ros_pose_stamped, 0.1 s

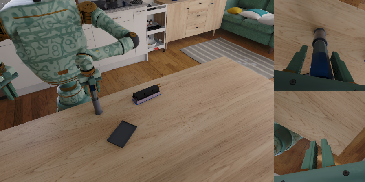R 398 -223 1043, 0 0 -100, 70 -71 0, 10. L 384 114 919, -1 -1 -100, -7 100 0, 50. Base. Camera 1174 18 1517, -71 32 -63, 45 89 -5
right_pose: {position: {x: 0.3977, y: -0.2232, z: 1.0428}, orientation: {x: -0.925, y: -0.380, z: 0.002, w: 0.001}}
right_gripper: {position: 0.0100}
left_pose: {position: {x: 0.3845, y: 0.1136, z: 0.9186}, orientation: {x: 0.037, y: -0.999, z: 0.002, w: 0.005}}
left_gripper: {position: 0.0498}
base: {forward: 0.0000, left: 0.0000, turn_left: 0.000}

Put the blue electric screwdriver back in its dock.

right_pose: {position: {x: 0.3977, y: -0.2231, z: 1.0427}, orientation: {x: -0.925, y: -0.380, z: 0.002, w: 0.002}}
left_pose: {position: {x: 0.3850, y: 0.1132, z: 0.9409}, orientation: {x: 0.037, y: -0.999, z: 0.002, w: 0.004}}
